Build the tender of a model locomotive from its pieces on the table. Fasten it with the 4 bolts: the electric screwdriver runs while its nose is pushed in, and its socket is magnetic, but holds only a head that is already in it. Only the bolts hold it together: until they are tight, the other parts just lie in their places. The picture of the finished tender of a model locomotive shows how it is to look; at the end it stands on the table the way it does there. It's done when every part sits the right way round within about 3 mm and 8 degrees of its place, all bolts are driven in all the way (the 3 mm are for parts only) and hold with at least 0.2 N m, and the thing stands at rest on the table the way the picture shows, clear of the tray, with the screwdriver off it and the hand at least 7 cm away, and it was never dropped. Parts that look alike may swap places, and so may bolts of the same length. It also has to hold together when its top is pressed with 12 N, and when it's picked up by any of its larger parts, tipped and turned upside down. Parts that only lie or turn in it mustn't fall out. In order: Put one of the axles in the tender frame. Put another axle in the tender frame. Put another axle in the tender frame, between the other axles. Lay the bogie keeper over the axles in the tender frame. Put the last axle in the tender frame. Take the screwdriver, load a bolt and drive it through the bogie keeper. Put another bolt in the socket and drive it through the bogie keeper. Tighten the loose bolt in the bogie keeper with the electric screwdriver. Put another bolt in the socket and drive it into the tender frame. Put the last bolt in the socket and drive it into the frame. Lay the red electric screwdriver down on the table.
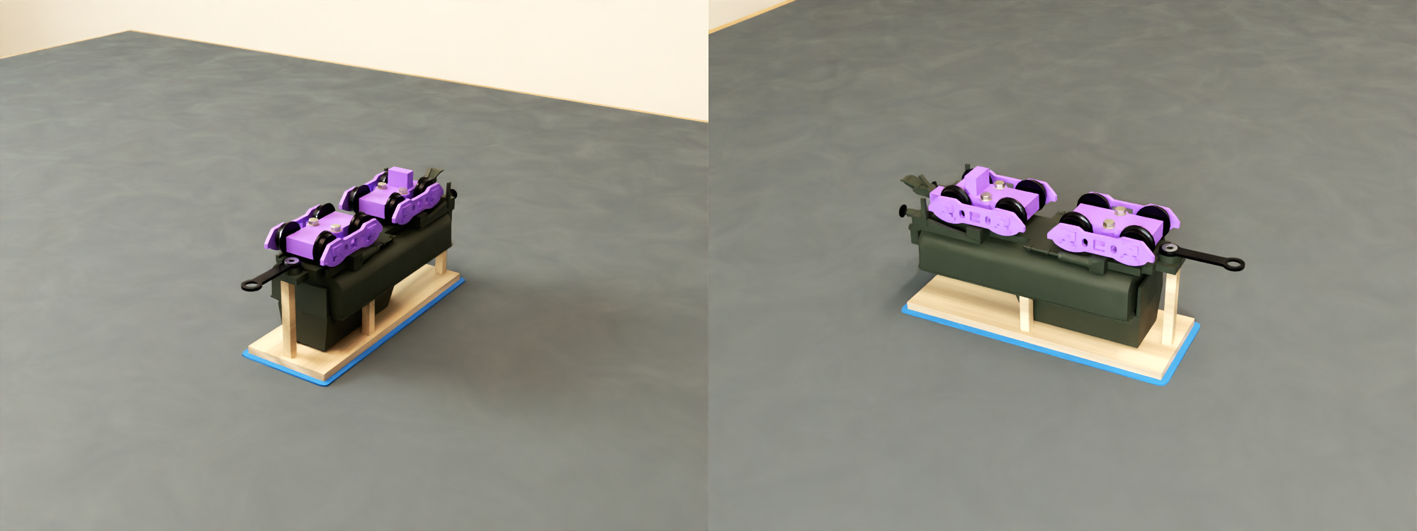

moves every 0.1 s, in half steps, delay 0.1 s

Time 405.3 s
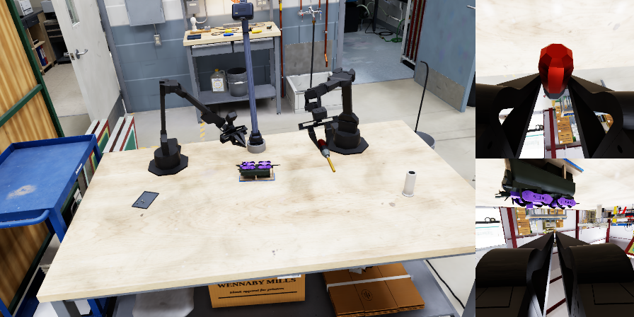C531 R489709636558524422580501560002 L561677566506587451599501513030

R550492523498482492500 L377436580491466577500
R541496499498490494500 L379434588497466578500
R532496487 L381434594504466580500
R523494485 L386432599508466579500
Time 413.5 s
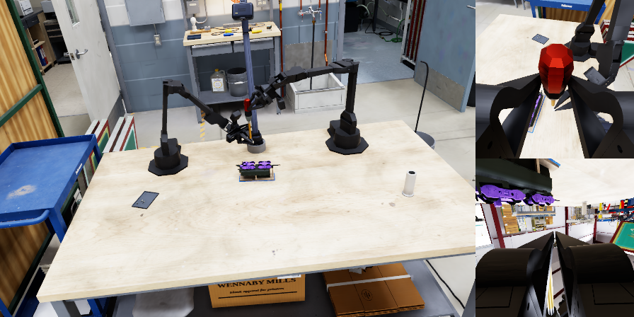C531 R496709637564521426575500566002 L495664640419557485479496598030

L527460515
L522462512
hold
hold
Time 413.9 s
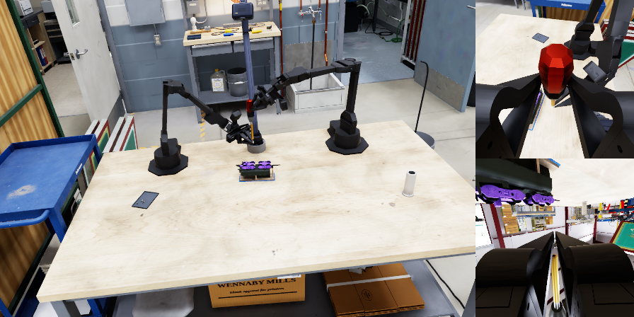C531 R496709637564521426575500566002 L497665641419556485479496598030

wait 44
L510452507
L510454506
R502486499501500496500 L510456506
L508460508
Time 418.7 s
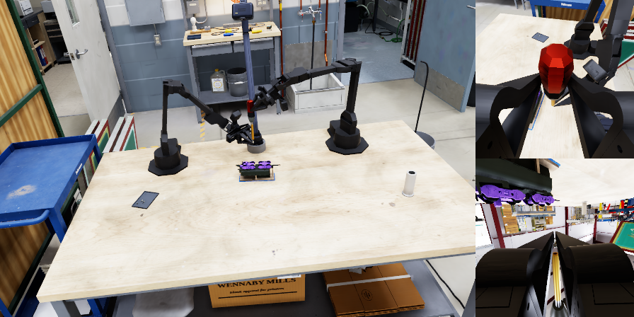C531 R496709638564521426575500566002 L498665641419556485479496598030

L508462508
L508464508
L508466508
L510466507
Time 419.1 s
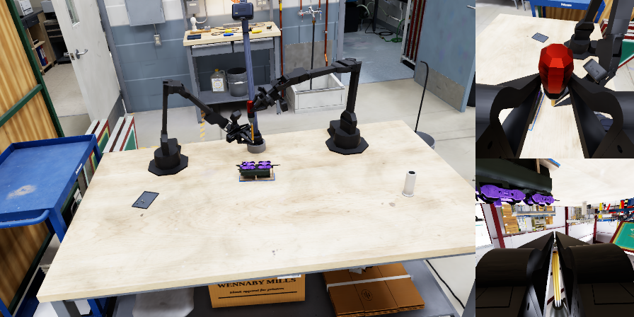C531 R496709638564521426575500566002 L498666641418556484479496598030

L510466507
L510466507
L510464507
L510462507
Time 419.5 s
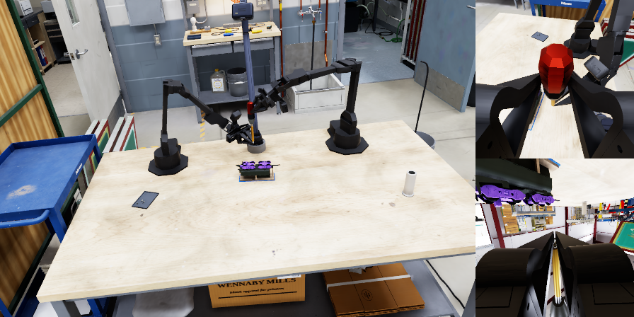C531 R496709638564521426575500566002 L498668641418556485479496598030

R504484501 L508464508496500509500
R506480500498498494500 L508470506498502507500
R507478502 L506476507497502505500
R507476502 L505480505
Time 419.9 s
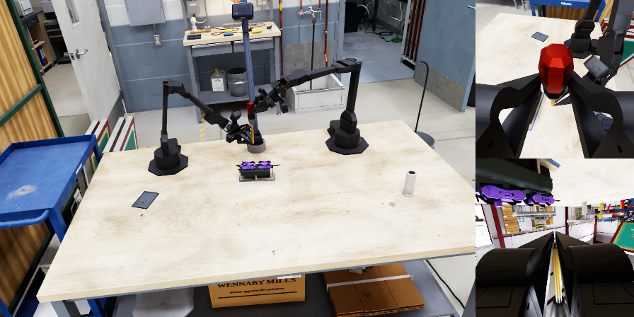C531 R496709637564522426575500566002 L498668642418556485479497598030

R507476502496498493500 L505484503499500502500
hold
hold
hold
R507476502496498495500
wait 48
R509472502496498493500 L504486501
R511468503495496491500 L506490498496500501500
R511466503493496490500
R511462503 L506492498
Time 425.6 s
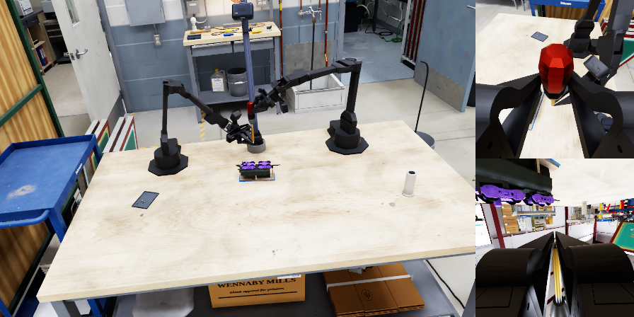C531 R496709637564521426575500566002 L498668642418556484479497598030

R512458505491496490500 L506494500498502499500
R514454504488494489500 L504498501
R514454504 L505500503499502498500
R511456503 L503498503
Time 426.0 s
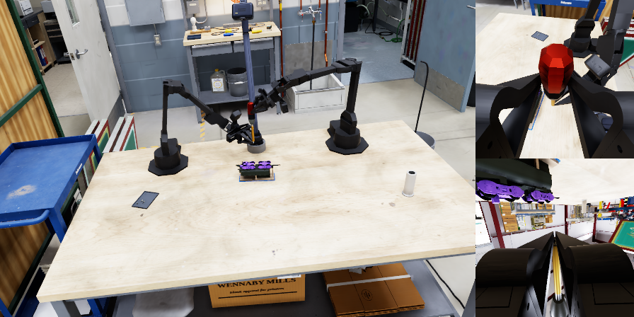C531 R496708637565519426575501566002 L498668642419556484479497598030

L502496506
hold
hold
R509460502493498490504
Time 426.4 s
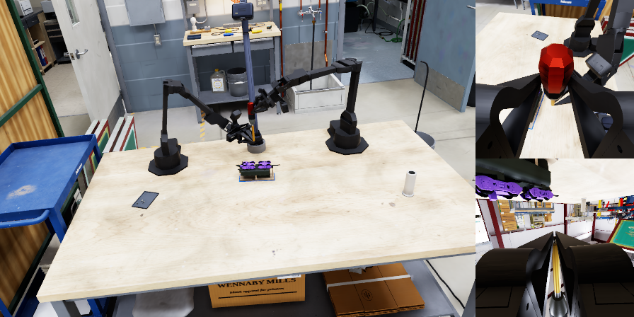C531 R497707637565518427574501567002 L498668642419556484479498598030

R507464502495498491500 L499494504501502502500
R504468501496500493490 L497490505503500503500
R501474498498502492500 L497486505
R501476496500502494500 L497484505505498505500
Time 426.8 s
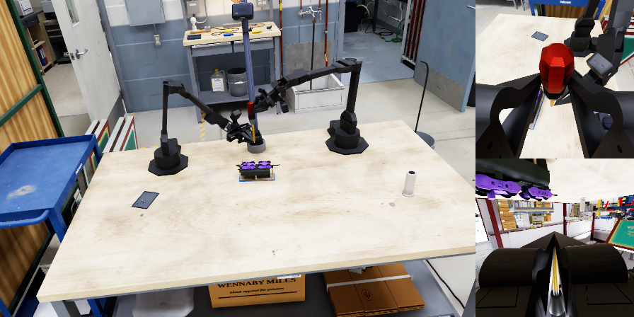C531 R497707638566518427574501567000 L498668642419556484480499598030

R502484499499500496500 L502482501499500504500
hold
hold
hold
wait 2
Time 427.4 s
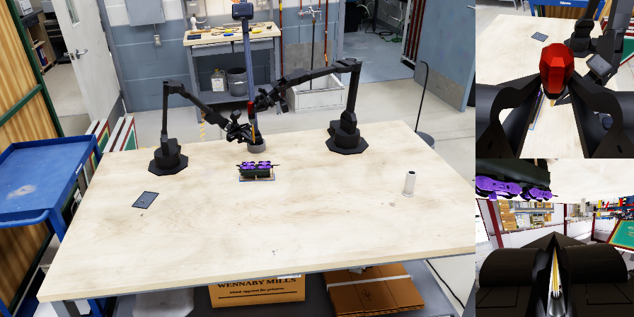C531 R497707638566518427574501567000 L498668642418556484480499598030

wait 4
R504484501499498496516
hold
hold
hold
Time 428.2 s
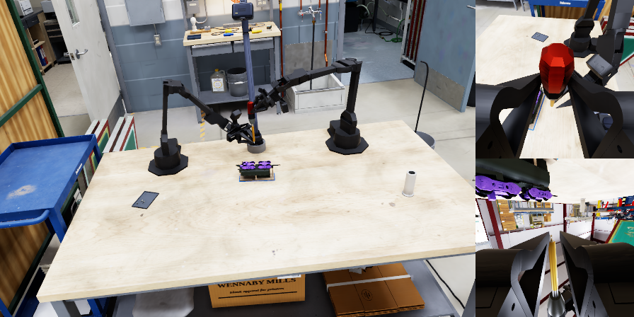C531 R497707638566518427574501567016 L498668642418556484481499598030

R502482499 L502480501499500504500
R501482498500500494500 L504472501498500507500
R501480498 L504462501
R502478499 L506450500496500509500
R502476499 L506440500
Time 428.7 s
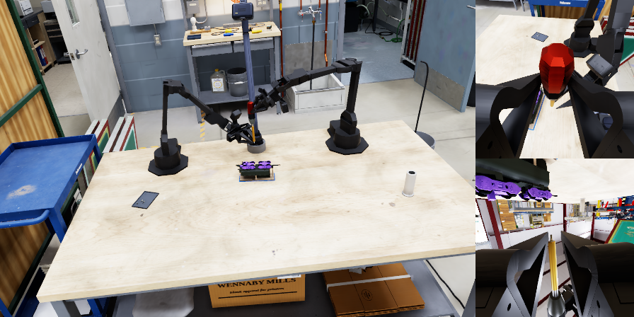C531 R497707638566518427574501567016 L498668642419556485481499598030

L506434500497498511500
L506434500
L506438500
L507442502
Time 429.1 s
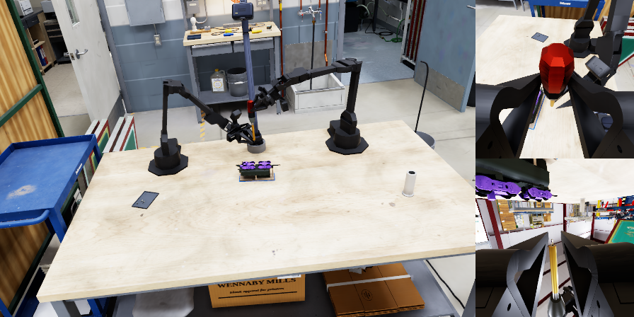C531 R497707638566518427574501567016 L498666642419556484480499598030

hold
hold
hold
hold
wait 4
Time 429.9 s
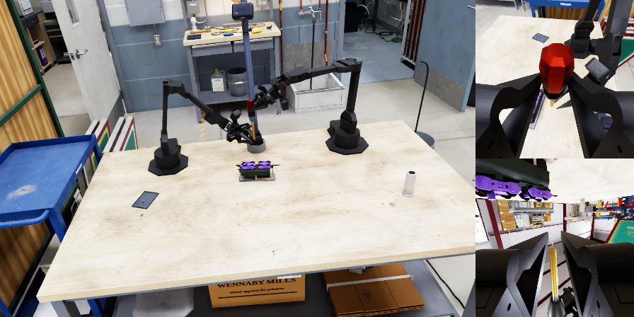C531 R497707638566518427574501567016 L498665642419556484480499598030

hold
R502478499
R502482499
R502486499501500496500
hold
hold
hold
hold
hold
hold
hold
hold
hold
hold
L507458502496500509500
L504462501
L504464499
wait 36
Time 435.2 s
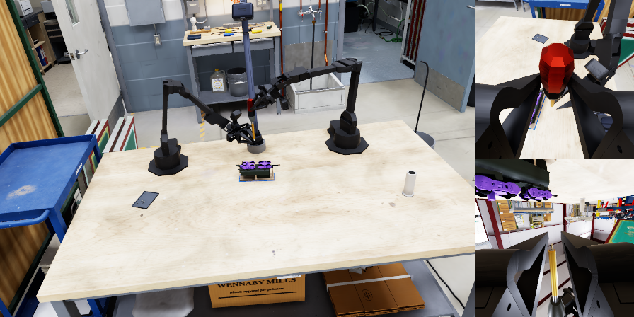C531 R497707638566518427574501567016 L498664642419556484480499598030

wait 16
R502486501
R497482505 L502462499
R488476510500500494500 L500456500498500507500
R478474519500500492500 L501444496
R470474525 L500436492498498507500
R460474522504504491500 L494444479498496507500
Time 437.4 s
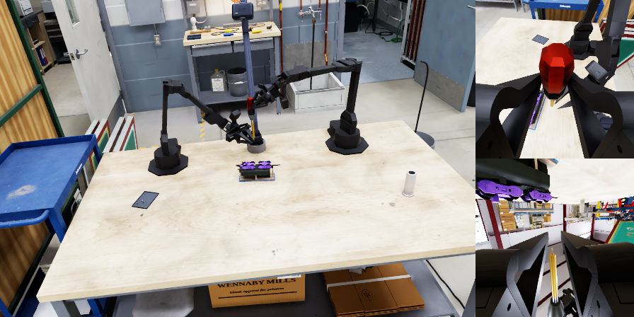C531 R495708639566518427574502567016 L498662642418556484481499598030

R453478511506510490500 L488458464500492506500
R446482480511520488500 L477482442500488508500
R442486448515530487504 L470506423502486508500
R437490418521540486500 L467532412502484508500
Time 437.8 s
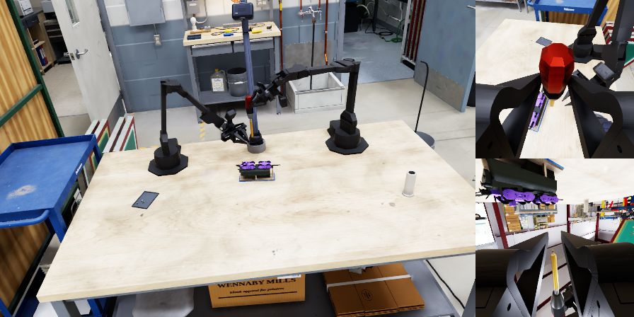C531 R489708640562520424578499563016 L496660636419555482477499597030

R433494394525550485500 L470550409502482506500
R426496386526554482500 L477552419501484504500
R419500384525558478500 L483544432501486504500
R416498387526560474500 L491530453
